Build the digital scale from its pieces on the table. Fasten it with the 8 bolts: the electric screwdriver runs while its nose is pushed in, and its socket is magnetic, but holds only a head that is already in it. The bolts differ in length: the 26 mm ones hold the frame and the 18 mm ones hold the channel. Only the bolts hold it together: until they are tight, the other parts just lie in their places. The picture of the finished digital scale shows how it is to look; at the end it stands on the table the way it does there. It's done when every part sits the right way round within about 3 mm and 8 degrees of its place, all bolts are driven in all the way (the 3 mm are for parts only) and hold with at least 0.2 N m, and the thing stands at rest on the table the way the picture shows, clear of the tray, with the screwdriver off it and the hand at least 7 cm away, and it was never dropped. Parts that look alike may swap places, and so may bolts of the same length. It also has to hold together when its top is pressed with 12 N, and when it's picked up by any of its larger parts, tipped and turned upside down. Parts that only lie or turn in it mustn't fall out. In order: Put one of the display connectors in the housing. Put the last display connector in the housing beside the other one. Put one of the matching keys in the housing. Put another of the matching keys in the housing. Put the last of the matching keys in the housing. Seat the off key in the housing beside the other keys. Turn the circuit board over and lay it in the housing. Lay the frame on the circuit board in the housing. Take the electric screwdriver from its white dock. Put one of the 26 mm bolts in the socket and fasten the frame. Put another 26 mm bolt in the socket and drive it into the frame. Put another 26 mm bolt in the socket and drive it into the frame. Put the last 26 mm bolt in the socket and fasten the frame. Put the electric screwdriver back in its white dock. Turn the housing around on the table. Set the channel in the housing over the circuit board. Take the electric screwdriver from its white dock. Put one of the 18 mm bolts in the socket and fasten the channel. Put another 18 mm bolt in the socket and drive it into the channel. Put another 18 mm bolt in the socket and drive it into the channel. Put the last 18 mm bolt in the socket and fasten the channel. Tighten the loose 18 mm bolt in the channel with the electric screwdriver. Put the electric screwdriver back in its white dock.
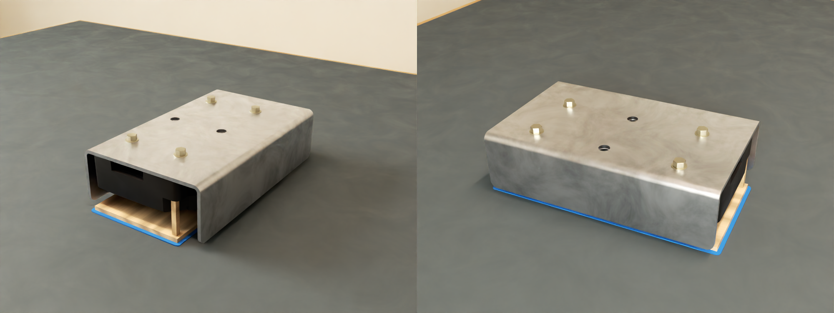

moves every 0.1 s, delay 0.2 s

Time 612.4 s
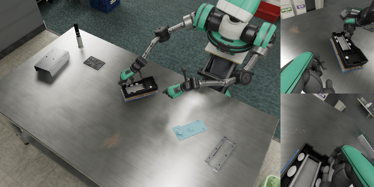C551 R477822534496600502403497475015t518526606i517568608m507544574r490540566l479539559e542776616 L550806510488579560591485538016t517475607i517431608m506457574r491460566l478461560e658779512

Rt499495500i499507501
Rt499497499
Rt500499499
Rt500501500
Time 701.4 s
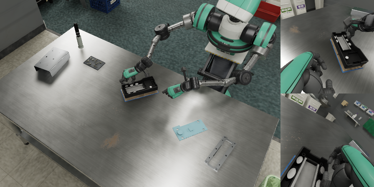C551 R478817534477597493406476477011t517528606i518566608m506543574r490540566l479539560e542777624 L549806510488579560591485538016t517475607i517431608m506457574r491460566l478461560e658779512

R500487500
R500495500
hold
hold
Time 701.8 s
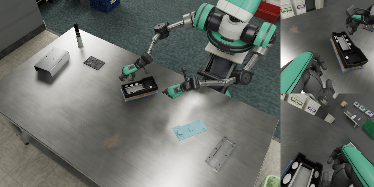C551 R478811534477597493406476477012t517528606i518566608m506543574r490540566l479539560e541775624 L550806510488579560591485538016t517475607i517431608m506457574r491460566l478461560e658779512

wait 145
Rt500503498i499498505
Rt500507493i499491512
Rt502513484i499489516l499500500
Rt503513480i500485510
Ri501488502
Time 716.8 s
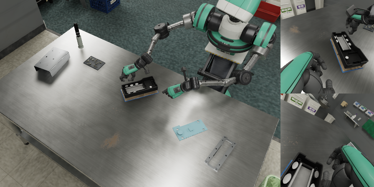C551 R478812534477597493406476477005t517533601i516562619m506543574r490540566l479539560e541775624 L550806510488579560591485538016t517475607i517431608m506457574r491460566l478461560e658779512

Rt501503491i501492499
Rt501501495
hold
hold
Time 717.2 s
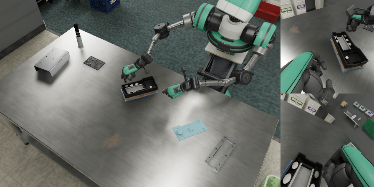C551 R478812534477597493406476477000t520544583i517549625m506543574r490540566l478539560e541775624 L550806510488579560591485538016t517475607i517431608m506457574r491460566l478461560e658779512

Rt500500499i500499500
R500499499501500501500
R498496496502499504500
R495494493504499506500
R492497494505499508500
